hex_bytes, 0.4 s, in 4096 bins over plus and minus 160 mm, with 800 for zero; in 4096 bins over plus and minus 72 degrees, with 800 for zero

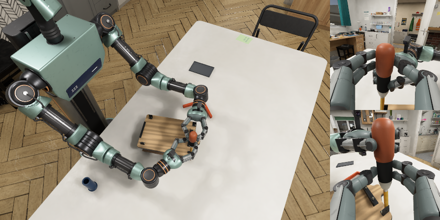R 71 888 415, 76 1 65, 65 -1 -76, 23, tips 0 -20 144, 12 19 147, -12 19 146. L 77 840 424, -23 -2 -97, -97 -1 23, 27, tips 0 22 145, 12 -22 146, -12 -22 146. Base. Camera 1088, -4 83 56, 100 5 0

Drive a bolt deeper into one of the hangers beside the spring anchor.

8508047FF800800800EF980080080080080080080080080084F7FB804800800800E6A800800800800800800800800800800800800
